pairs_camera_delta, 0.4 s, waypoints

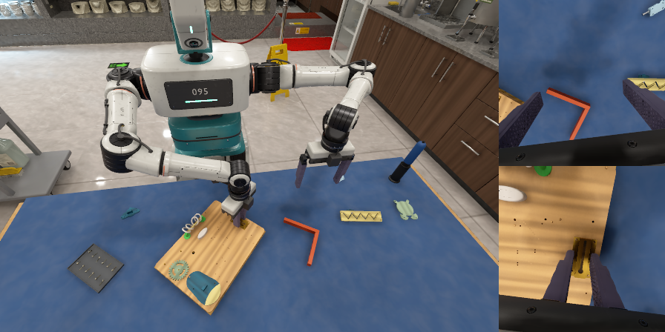R -36 197 817, -3 68 73, 55 -60 58, 26. L 232 52 763, -2 68 74, 99 -10 12, 128. Base. Camera 768, 2 -68 -73

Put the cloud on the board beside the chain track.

R: position x=+4 y=-98 z=-106 grip=+1 | L: position x=+0 y=+0 z=+0 rotation rx=+0.0 ry=+0.1 rz=-0.1 | base forward=+0 left=+0 turn_left=+0.0
